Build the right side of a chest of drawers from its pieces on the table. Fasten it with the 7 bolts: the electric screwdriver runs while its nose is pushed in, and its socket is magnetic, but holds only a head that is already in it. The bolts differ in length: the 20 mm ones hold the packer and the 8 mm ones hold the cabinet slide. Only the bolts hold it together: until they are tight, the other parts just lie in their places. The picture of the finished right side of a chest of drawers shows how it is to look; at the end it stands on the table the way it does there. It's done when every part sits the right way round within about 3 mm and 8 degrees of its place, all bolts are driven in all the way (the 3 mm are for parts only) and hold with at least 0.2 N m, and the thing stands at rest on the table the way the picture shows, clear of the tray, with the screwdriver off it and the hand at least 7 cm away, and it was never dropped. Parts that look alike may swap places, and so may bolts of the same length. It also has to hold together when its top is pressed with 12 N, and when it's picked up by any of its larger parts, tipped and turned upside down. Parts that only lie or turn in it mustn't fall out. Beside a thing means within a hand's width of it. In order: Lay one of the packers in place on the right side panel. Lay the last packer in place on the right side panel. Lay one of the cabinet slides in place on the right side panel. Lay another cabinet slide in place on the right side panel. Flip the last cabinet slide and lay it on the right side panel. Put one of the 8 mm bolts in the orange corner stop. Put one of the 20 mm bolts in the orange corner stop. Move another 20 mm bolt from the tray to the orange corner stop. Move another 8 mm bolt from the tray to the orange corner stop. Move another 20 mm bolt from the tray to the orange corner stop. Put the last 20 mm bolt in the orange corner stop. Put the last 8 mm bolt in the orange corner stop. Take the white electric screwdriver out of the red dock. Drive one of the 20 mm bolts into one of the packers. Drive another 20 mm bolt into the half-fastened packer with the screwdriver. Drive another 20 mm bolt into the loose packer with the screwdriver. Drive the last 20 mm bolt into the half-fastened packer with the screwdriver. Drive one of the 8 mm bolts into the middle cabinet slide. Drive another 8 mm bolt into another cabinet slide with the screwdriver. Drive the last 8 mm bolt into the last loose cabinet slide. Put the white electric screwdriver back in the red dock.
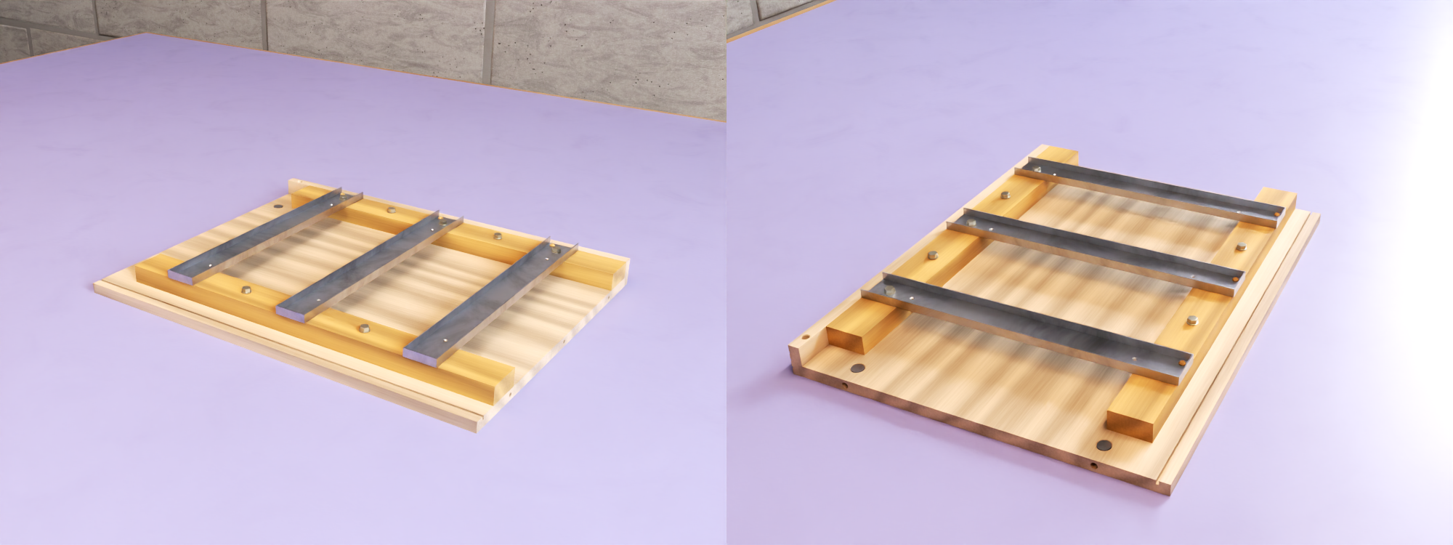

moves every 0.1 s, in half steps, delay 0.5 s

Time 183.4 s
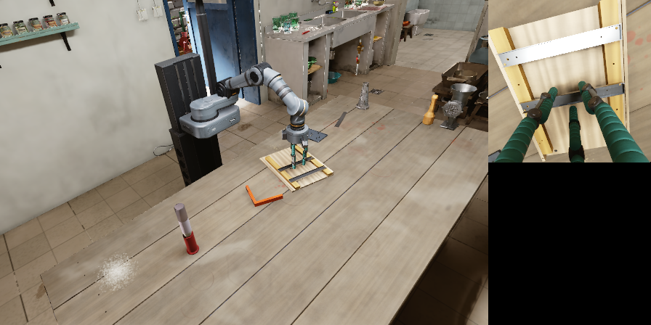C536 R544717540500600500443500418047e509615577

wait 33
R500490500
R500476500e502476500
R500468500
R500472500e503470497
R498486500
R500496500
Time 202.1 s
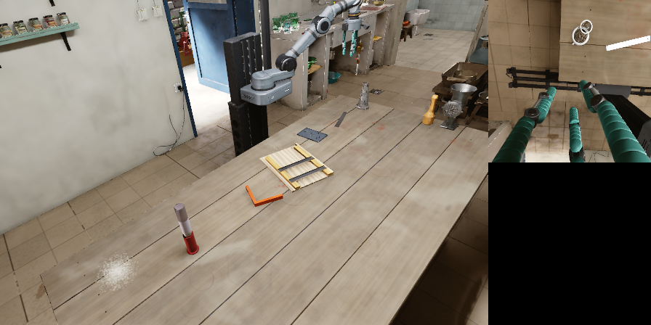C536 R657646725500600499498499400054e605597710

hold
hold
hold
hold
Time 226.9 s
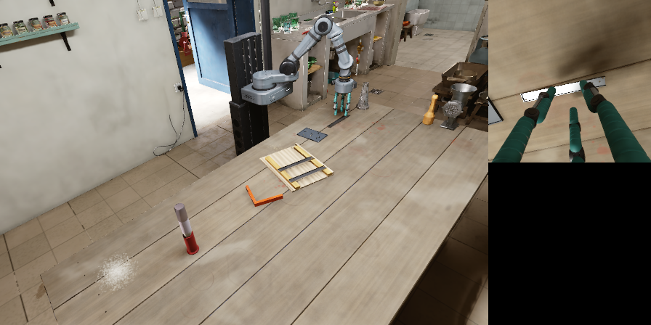C536 R626713651500600500535500594054e598588661

R500508500
hold
hold
R500500500
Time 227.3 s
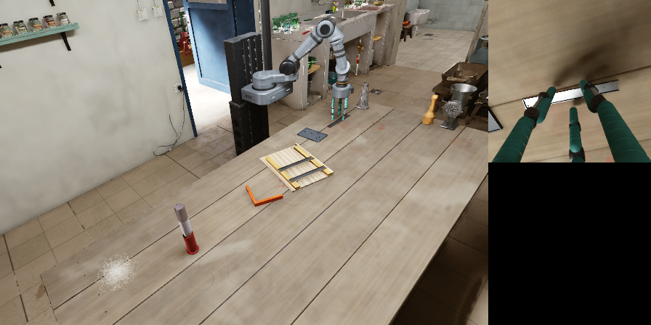C536 R624719650500600500535500594054e601591659

hold
hold
hold
hold
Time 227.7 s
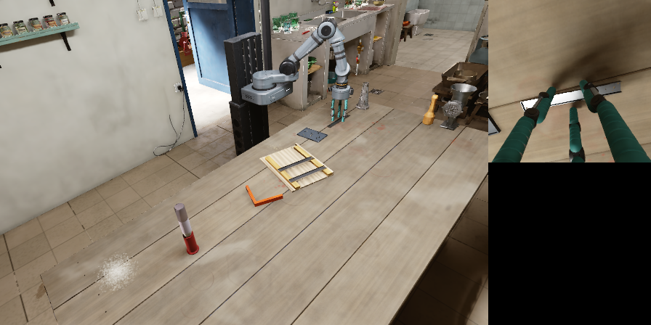C536 R624720650500600500535500594054e602592659

R500504500
R500508500
R500508500500500498500
R500508500
R498506500
R500506500
R500500500
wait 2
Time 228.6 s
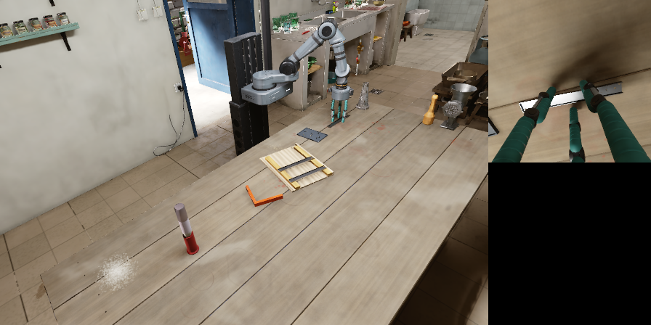C536 R624721650501600500535500594054e602593658

hold
hold
hold
hold
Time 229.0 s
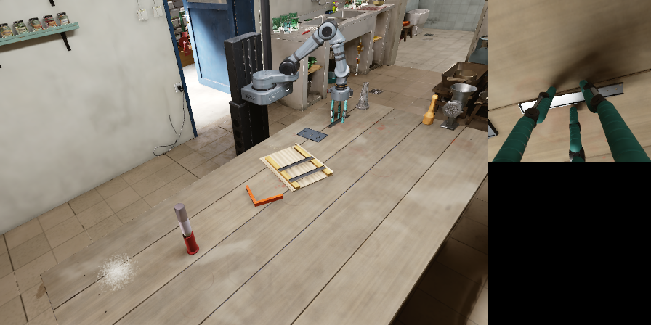C536 R624722650501600500535500594054e602593658

hold
R500500500500500500472
hold
hold
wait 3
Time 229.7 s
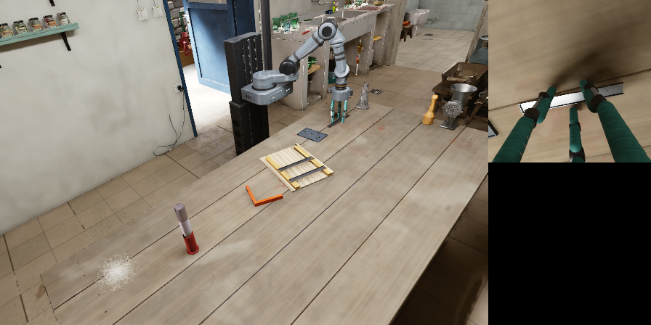C536 R624722650501600500535500594053e602593658

hold
hold
R500500500500500500490
hold
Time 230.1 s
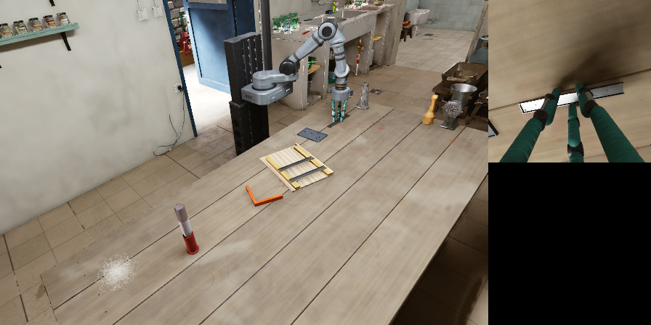C536 R624722650501600500535500594035e602593658

hold
hold
hold
hold
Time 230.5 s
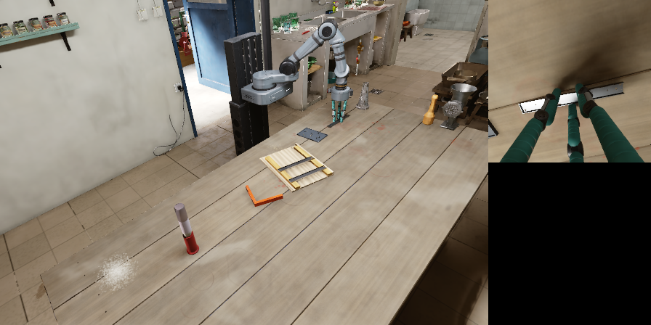C536 R624722650501600500535500594034e602593658

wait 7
R500498500
R500494500
R500488500
R500480500
R500468500
R498456498
R497448497
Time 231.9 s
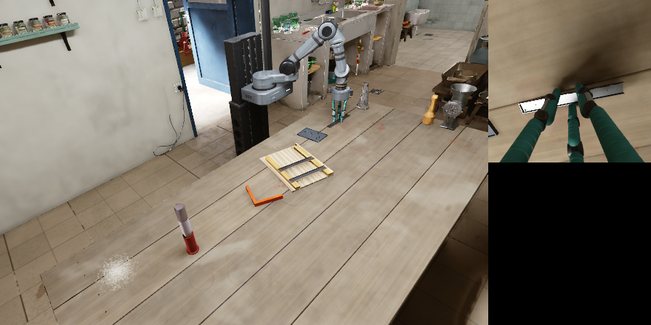C536 R624721650501600500535500594034e602593659

R487448489500502502500
R474456477
R456470461500504500500
R440484444500506500500
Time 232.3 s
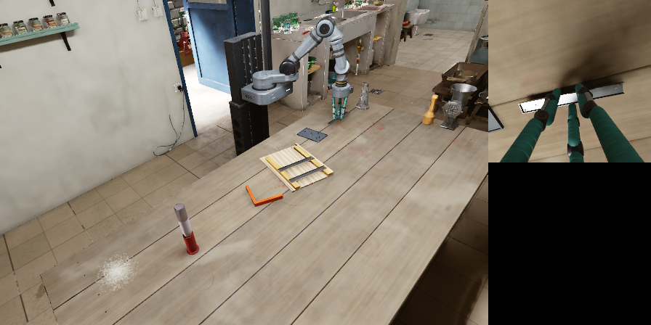C536 R624714650501600500535500594034e597588660

R432494433500506502500
R427500428500506502500
R424500427500506502500
R423500429500506500500
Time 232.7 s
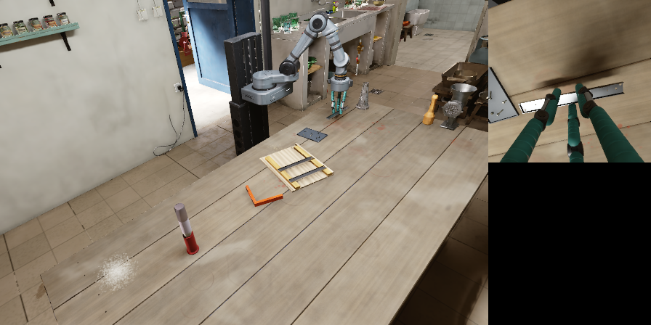C536 R618705645501600499537500593033e588582659

R423500429500506502500
R425502429498506502500
R425502429498506502500
R423502429500506500500
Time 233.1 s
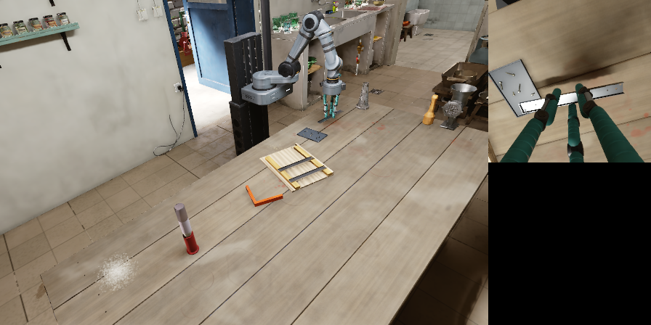C536 R602704630501600500541500591033e578579648

R422502427500506500500
R424502427498506500500
R424502427498506502500
R425502429498506502500
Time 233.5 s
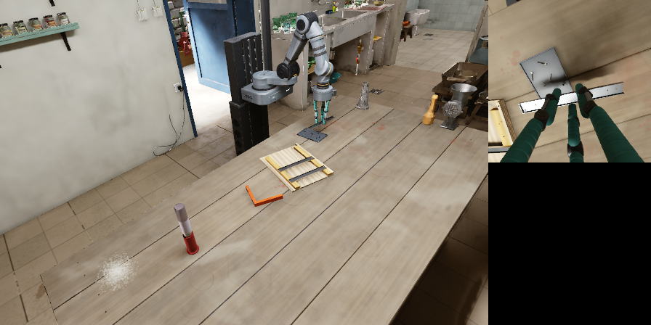C536 R586704614500600500545500589033e568578636

R424502427500506500500
R424502427500506500500
R422502427498506500500
R424502427498506500500
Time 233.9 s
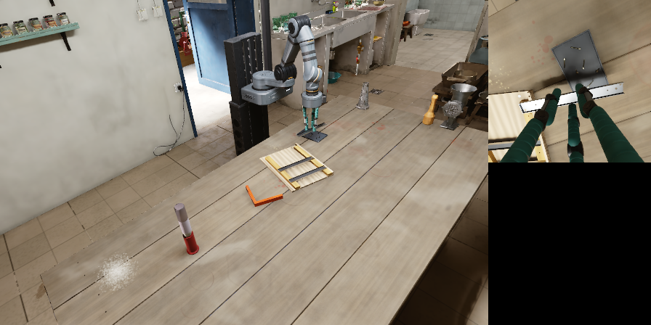C536 R569705598501600500549500587033e557579624

R427502428498506500500
R427502432498506502500
R438506444498506502500
R454510457
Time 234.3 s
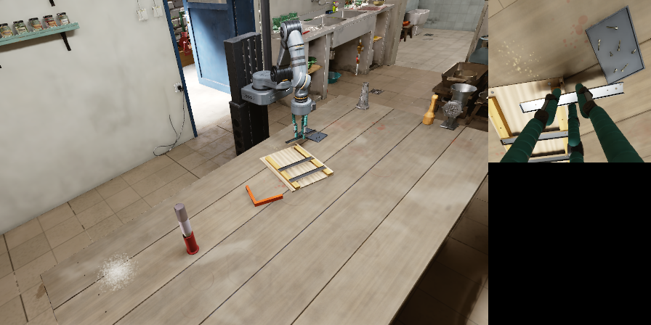C536 R552705582501600500552499585033e545581613

R471516472498502500500
R487522487
R495524495
R500524498
